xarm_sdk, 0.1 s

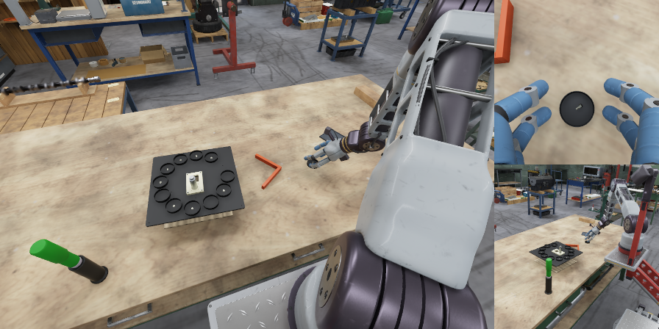R 755 -298 47, 53 30 -79, 49 -87 0, 63, tips 19 -40 147, 18 40 147, -18 40 146, -18 -40 147. Base. Head -18 48. Camera 254 166 684, 64 -21 -74, -31 -95 0
arm.set_servo_cartesian([755.1, -298.2, 47.4, -179.7, -37.8, 29.2])
arm.set_gripper_position(426)
arm.move_thumb(18.5, -39.6, 146.5)
arm.move_index(18.4, 39.5, 146.5)
arm.move_middle(-18.4, 39.9, 146.4)
arm.move_ring(-18.4, -40.4, 146.6)
base.move(0.0, 0.0, 0.0)
head.move(-18.0, 48.0)

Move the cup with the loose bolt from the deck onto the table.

arm.set_servo_cartesian([755.2, -298.8, 49.2, -179.9, -50.2, 29.4])
arm.set_gripper_position(429)
arm.move_thumb(18.5, -39.8, 146.5)
arm.move_index(18.4, 39.9, 146.6)
arm.move_middle(-18.4, 39.6, 146.4)
arm.move_ring(-18.4, -40.0, 146.6)
head.move(-17.9, 48.0)
